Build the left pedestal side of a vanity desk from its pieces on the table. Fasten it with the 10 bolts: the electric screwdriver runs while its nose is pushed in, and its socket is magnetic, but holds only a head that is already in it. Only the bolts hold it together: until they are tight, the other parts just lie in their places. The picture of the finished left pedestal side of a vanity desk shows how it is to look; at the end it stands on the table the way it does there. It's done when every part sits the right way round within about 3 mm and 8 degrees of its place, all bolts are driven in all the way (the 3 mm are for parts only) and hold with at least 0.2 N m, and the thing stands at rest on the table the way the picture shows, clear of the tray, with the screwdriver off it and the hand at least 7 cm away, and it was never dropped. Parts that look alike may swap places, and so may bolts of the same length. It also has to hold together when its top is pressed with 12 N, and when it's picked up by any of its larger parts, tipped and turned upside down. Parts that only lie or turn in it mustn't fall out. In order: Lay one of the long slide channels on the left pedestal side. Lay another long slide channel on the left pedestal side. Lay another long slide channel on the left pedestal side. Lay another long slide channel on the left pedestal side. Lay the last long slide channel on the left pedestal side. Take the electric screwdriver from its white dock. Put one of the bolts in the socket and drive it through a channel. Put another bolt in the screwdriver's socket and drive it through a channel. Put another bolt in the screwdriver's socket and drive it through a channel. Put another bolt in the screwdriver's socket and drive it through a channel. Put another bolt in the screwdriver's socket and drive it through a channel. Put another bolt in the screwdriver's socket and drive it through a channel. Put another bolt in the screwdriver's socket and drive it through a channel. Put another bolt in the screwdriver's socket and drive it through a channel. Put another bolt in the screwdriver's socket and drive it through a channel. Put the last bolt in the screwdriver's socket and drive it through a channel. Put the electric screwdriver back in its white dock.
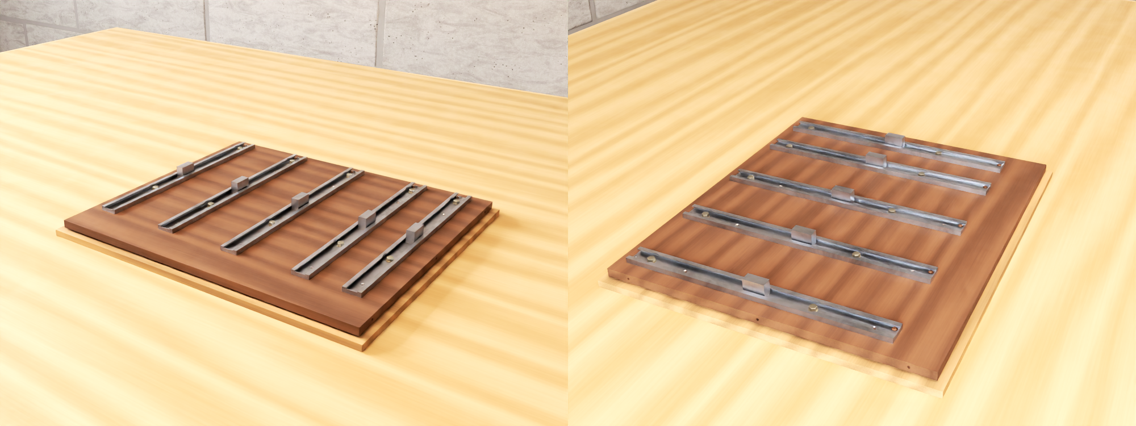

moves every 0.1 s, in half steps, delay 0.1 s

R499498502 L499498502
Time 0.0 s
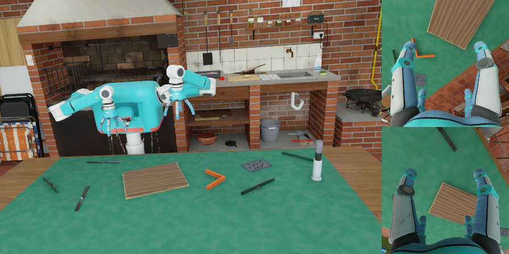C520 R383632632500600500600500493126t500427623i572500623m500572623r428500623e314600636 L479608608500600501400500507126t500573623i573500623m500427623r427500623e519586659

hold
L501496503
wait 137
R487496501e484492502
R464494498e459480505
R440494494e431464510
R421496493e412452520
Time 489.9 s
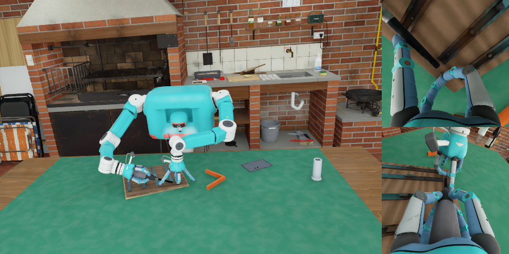C520 R434679577592539503483547414023t500483623i516500623m500519622r481500623e371654647 L470691579492600498473500596000t500505611i587500616m500494612r412500615e540637613

Rt501522487i470496480m505472483r528497483 L499504502
Rt501522487i470496480m505472483r528497483
Rt501522487i470496480m505472483r528497483
Rt501522487i470496480m505472483r528497483
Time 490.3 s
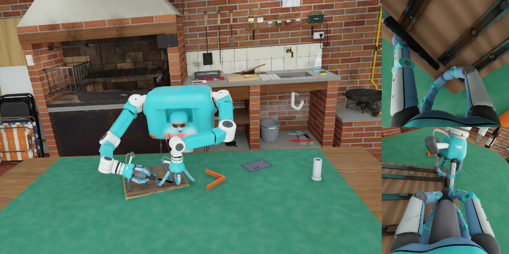C520 R433679577592539503483547414023t500483623i516500623m500519622r481500623e371654647 L470692579491600498473500596000t500505611i587500616m500494611r412500615e539637613

Rt501522487i470496480m505472483r528497483
Rt501522487i470496480m505472483r528497483
Rt501522487i470496480m505472483r528497483
Rt501522487i470496480m505472483r528497483
Rt501522487i470496480m505472483r528497483
Rt501522487i470496480m505472483r528497483
Rt501522487i470496480m505472483r528497483
Rt501522487i470496480m505472483r528497483
Rt501522487i470496480m505472483r528497483 Lm500503498
Rt501522487i470496480m505472483r528497483
Rt501522487i470496480m505472483r528497483
Rt501522487i470496480m505472483r528497483
Rt501522487i470496480m505472483r528497483
Rt501522487i470496480m505472483r528497483
Rt501522487i470496480m505472483r528497483
R504496502t501522487i470496480m505472483r528497483
R508498501t501522487i470496480m505472483r528497483 Lm500503499
R513498501t501522487i470496480m505472483r528497483
R511500500t501522487i470496480m505472483r528497483
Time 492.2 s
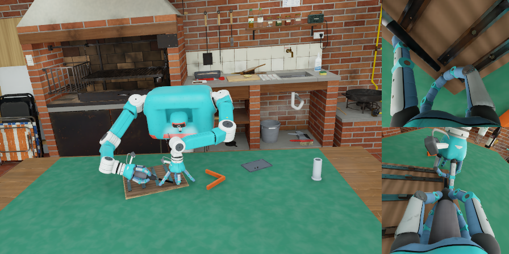C520 R435679577592539503483547414023t500483623i516500623m500519622r481500623e371654647 L470692579491600498473500596000t500505611i587500616m500494611r411500615e539637613

R508502501t501522487i470496480m505472483r528497483 Lt500497498
R506502502t501522487i470496480m505472483r528497483
R505502504t501522487i470496480m505472483r528497483
R505500504t501522487i470496481m505472483r528497483
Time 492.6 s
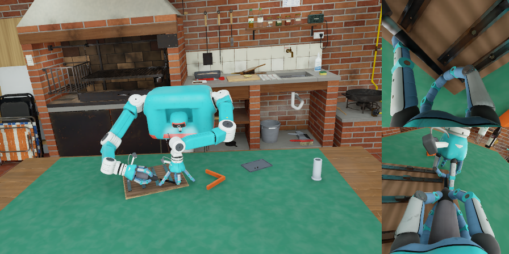C520 R436680577592538503483547414023t500483623i516500623m500519622r481500623e372655647 L470692579491600498473500596000t500505611i587500616m500494611r411500615e539637613

R506498502t501522487i470496481m505472483r528497483
Rt501522487i470496481m505472483r528497483
R503496499510504502500t501522487i471496481m505472483r528497483
R503496499523510501500t501522486i470496480m505472482r528497482
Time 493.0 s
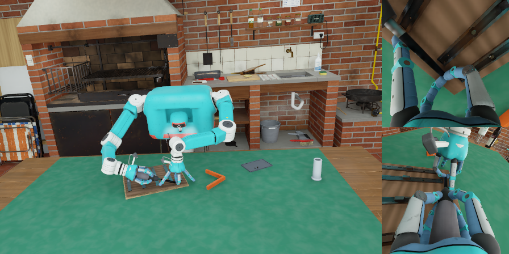C520 R437680577592538503483548414023t500483623i516500623m500519622r481500623e373655647 L470692579491600498473500596000t500505611i588500616m500494611r411500615e539637613

R502496501537516500500t501522487i470496480m505472482r528497482
R501496503547518502500t501522487i470496480m505472482r528497482 L499498502
R501496503551520502500t501522487i470496480m505472482r528497482 L499500502
R502498501551522502500t501522487i471496480m505472482r528497482
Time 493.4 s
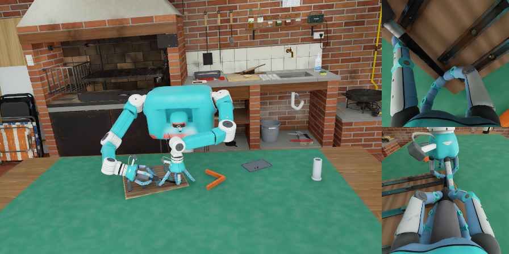C520 R437680577592538504474571434023t500483622i516500623m500519622r481500623e373654646 L470692579492600498473500596000t500505611i588500616m500494611r411500615e539637613

R502498501551522502500t501522487i471496480m505472482r528497482
R504496502549520501500t501522487i471496481m505472482r528497483
R504496502551520502500t501522487i471496481m505472482r528497483
R503498503551520502500t501522487i470496480m505472482r528497482
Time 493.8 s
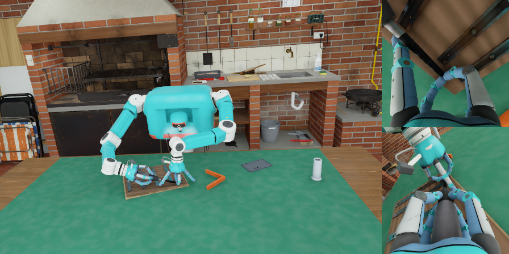C520 R437680577593537504465589471023t500483622i516500623m500519622r481500623e372654646 L470692579491600498473500596000t500505611i588500616m500494611r411500615e539637613

R504498502551522502500t501522487i470496480m505472482r528497482
R504496502551522502500t501522487i471496481m505472482r528497483e494490498
R503496503547520502500t501522487i471496481m505472482r528497483
R503496503545518501500t501522487i471496481m505472482r528497483
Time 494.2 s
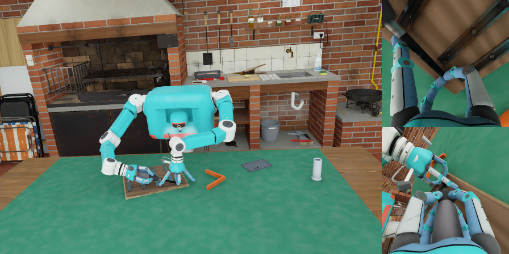C520 R437680577593537503463592512023t500483622i517500623m500519622r482500623e371652646 L470692579492600498473500596000t500505611i588500615m500494612r411500615e539637613

R504498506539514501500t501522487i470496480m505472482r528497483
R505496504530512502500t501521487i470496480m505471482r528497483 Lm500504498
R504496506504502502500t501521487i471496481m505471482r528497483 L498498504
R503498508470488500500t501522487i471496481m505472482r528497483 L498500504
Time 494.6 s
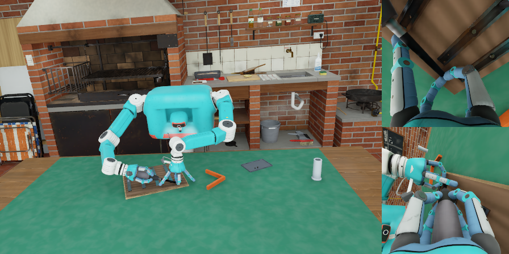C520 R437680578593537503465586538023t500483622i517500623m500519622r482500623e370652646 L470692579492600498473500596000t500505611i588500615m500494612r411500615e539637613

R503498508444478498500t501521487i471496481m505471482r528497483
R504496506432472498500t501521487i470496480m505471482r528497483 L499498502
R503494503426468500500t501521487i470496481m505471482r528497483 L499500502
R503494503425468499500t501521487i471496481m505471482r528497483
